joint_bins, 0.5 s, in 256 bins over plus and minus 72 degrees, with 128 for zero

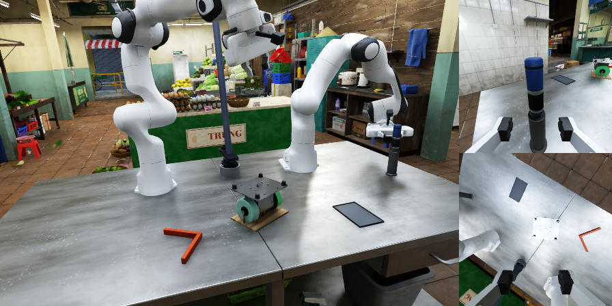R joints 18 -11 16 108 16 74 1, 470 -16 509, 1 27 -96, 50 -83 -23, 56. L joints -71 31 -24 127 64 112 -168, 219 731 167, 87 -50 0, -50 -87 -5, 56. Camera 1300 -318 541, -92 23 -31, 25 97 -5

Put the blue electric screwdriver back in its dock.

128 128 128 128 128 128 128 179 127 129 127 126 127 129 128 179
